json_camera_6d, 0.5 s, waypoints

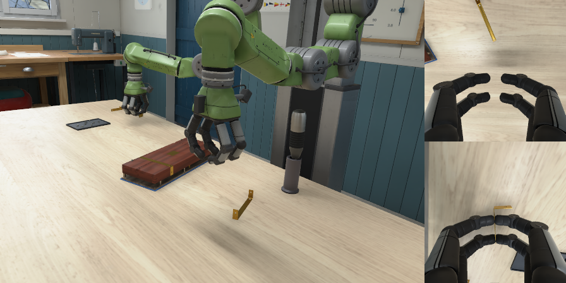R -323 -110 1480, -4 94 32, -49 26 -83, 0, tips 18 -7 130, 18 6 130, -18 6 130, -18 -6 130. L 2 37 695, -5 94 33, 65 28 -71, 16, tips 19 16 130, 18 -16 131, -18 -16 131, -18 16 130. Base. Camera 423, 5 -95 -32
{"right": {"position": [-0.323, -0.110, 1.480], "rotation": [0.869, 0.195, -0.454, -0.492, 0.263, -0.830], "gripper": 0.000, "thumb": [0.018, -0.007, 0.130], "index": [0.018, 0.006, 0.130], "middle": [-0.018, 0.006, 0.130], "ring": [-0.018, -0.006, 0.130]}, "left": {"position": [0.002, 0.037, 0.695], "rotation": [0.762, -0.178, 0.623, 0.646, 0.277, -0.711], "gripper": 0.016, "thumb": [0.019, 0.016, 0.130], "index": [0.018, -0.016, 0.131], "middle": [-0.018, -0.016, 0.131], "ring": [-0.018, 0.016, 0.130]}, "base": [0.000, 0.000, 0.000]}

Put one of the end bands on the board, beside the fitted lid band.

{"right": {"position": [-0.323, -0.110, 1.480], "rotation": [0.870, 0.196, -0.453, -0.492, 0.263, -0.830], "gripper": 0.000, "thumb": [0.018, -0.005, 0.128], "index": [0.018, 0.001, 0.127], "middle": [-0.018, 0.001, 0.127], "ring": [-0.018, -0.001, 0.127]}, "left": {"position": [0.002, 0.037, 0.695], "rotation": [0.762, -0.178, 0.623, 0.646, 0.279, -0.711], "gripper": 0.015, "thumb": [0.019, 0.015, 0.130], "index": [0.018, -0.016, 0.131], "middle": [-0.018, -0.016, 0.131], "ring": [-0.018, 0.015, 0.130]}, "base": [-0.001, 0.050, 0.001]}
